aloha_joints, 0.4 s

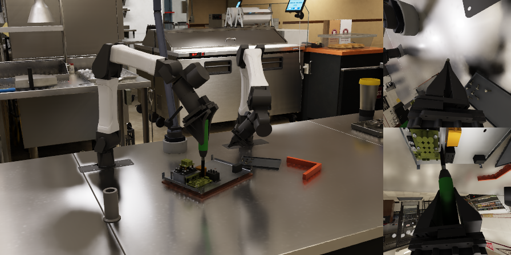R joints 39 4 99 39 90 0, 377 -49 913, 48 38 -79, -62 78 0, 30. L joints 20 3 130 63 53 -21, 175 162 809, -41 -50 -77, 43 64 -64, 1. Camera 1538 -589 1307, -89 38 -26, 40 92 -2
[0.347, 0.045, 2.262, 1.108, 0.920, -0.359, 0.02, 0.672, 0.064, 1.730, 0.687, 1.573, 0.001, 0.41]

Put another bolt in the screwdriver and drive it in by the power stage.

[0.265, 0.086, 2.292, 1.146, 0.744, -0.011, 0.00, 0.672, 0.064, 1.730, 0.687, 1.573, 0.001, 0.27]
